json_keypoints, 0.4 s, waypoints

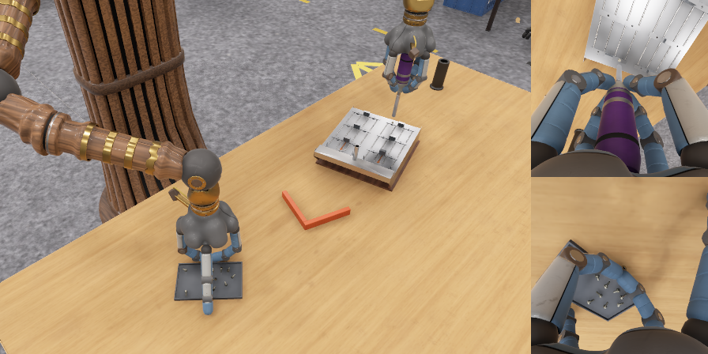R 700 -296 764, 0 0 -100, 66 75 0, 0, tips 0 -8 163, 133 0 167, 0 8 162, -134 0 167. L 707 397 951, 3 -3 -100, -15 -99 2, 22, tips 0 21 177, 22 0 178, 0 -20 177, -19 0 178. Base. Camera 1260 -660 1630, -53 51 -68, 69 72 0
{"right": {"points": [700.1, -296.2, 883.8, 693.6, -303.9, 763.8, 706.8, -288.9, 763.7], "thumb": [0.0, -8.0, 162.5], "index": [133.5, 0.0, 167.3], "middle": [0.4, 7.6, 162.5], "ring": [-133.7, -0.3, 167.4]}, "left": {"points": [704.1, 399.9, 1071.0, 704.2, 376.3, 951.5, 710.5, 417.3, 950.6], "thumb": [0.0, 20.9, 177.3], "index": [22.0, -0.2, 177.9], "middle": [0.2, -20.3, 177.1], "ring": [-18.7, -0.2, 178.0]}, "base": [0.0, 0.0, 0.000]}

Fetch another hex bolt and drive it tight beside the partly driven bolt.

{"right": {"points": [699.5, -296.5, 882.9, 690.9, -306.7, 762.9, 708.7, -286.9, 762.9], "thumb": [0.0, -14.3, 162.5], "index": [136.3, 0.0, 165.4], "middle": [0.4, 14.2, 162.4], "ring": [-136.0, -0.2, 165.5]}, "left": {"points": [704.0, 399.6, 1072.4, 705.3, 383.3, 952.8, 709.1, 409.8, 952.2], "thumb": [2.0, 3.9, 167.3], "index": [-8.9, -0.8, 156.9], "middle": [1.1, 5.8, 160.1], "ring": [10.3, -1.6, 158.9]}, "base": [0.0, 0.3, 0.000]}
